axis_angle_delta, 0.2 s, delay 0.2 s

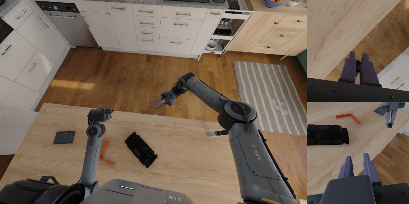R 450 27 203, -58 67 -46, 60 74 32, 24. L 366 372 127, 31 19 -93, 71 61 36, 14. Base. Head 10 68. Camera 216 10 862, 37 7 -93, 18 -98 0

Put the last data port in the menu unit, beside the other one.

right position: 0.0 0.0 0.0; rotation: -0.33 -0.42 -0.85 0.1
left position: 1.4 -8.7 1.2; rotation: -0.54 -0.84 0.01 8.2; gripper: 0.0
base: 0.0 0.0 0.0
head: 0.2 0.0
